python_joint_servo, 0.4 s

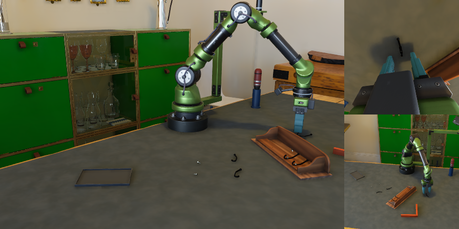R joints -25 35 7 101 -20 52 -1, 372 225 34, 0 0 -100, 40 -92 0, 44. Camera 920 -933 443, -71 65 -29, 68 74 0
arm.servo_j([-0.442, 0.607, 0.130, 1.768, -0.347, 0.900, -0.020])
arm.gripper.move(0.044)

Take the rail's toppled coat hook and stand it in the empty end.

arm.servo_j([-0.443, 0.614, 0.130, 1.768, -0.347, 0.896, -0.021])
arm.gripper.move(0.027)
